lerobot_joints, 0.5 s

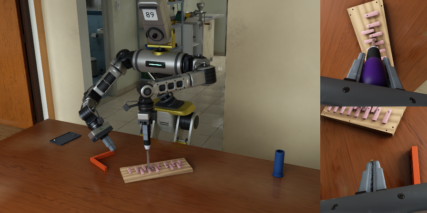R joints 44 24 -47 78 -101 72 -46, 500 -37 69, 2 67 -75, 97 -18 -14, 2. L joints 96 31 -101 77 -83 84 -30, 530 169 183, 0 0 -100, -96 -27 0, 34. Torso joints 402. Base. Camera 1817 891 829, -84 -43 -33, -45 89 -2
{"right_j1.pos": 43.7, "right_j2.pos": 23.5, "right_j3.pos": -46.5, "right_j4.pos": 77.6, "right_j5.pos": -100.9, "right_j6.pos": 72.4, "right_j7.pos": -45.5, "right_grip.pos": 2, "left_j1.pos": 95.8, "left_j2.pos": 30.9, "left_j3.pos": -100.5, "left_j4.pos": 76.7, "left_j5.pos": -83.5, "left_j6.pos": 84.1, "left_j7.pos": -29.6, "left_grip.pos": 31, "t1.pos": 402.3, "forward.pos": 0.0, "left.pos": 0.0, "turn_left.pos": 0.0}

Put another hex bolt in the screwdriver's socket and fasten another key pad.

{"right_j1.pos": 45.3, "right_j2.pos": 6.8, "right_j3.pos": -47.0, "right_j4.pos": 58.4, "right_j5.pos": -96.9, "right_j6.pos": 61.9, "right_j7.pos": -65.9, "right_grip.pos": 3, "left_j1.pos": 95.1, "left_j2.pos": 31.0, "left_j3.pos": -100.8, "left_j4.pos": 76.7, "left_j5.pos": -83.8, "left_j6.pos": 83.1, "left_j7.pos": -29.7, "left_grip.pos": 22, "t1.pos": 401.9, "forward.pos": -0.2, "left.pos": 0.0, "turn_left.pos": 0.0}
